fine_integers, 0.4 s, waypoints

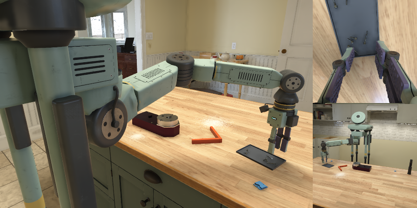R 797 -250 820, 0 0 -100, 94 -34 0, 40. Base. Camera -3 -406 1222, 69 65 -32, 68 -73 -1
79675,-24981,82011,-25640,-18088,-3,3957,0,0,0

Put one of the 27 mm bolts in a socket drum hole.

79616,-25150,81509,-25604,-18127,-28,3957,0,12,0
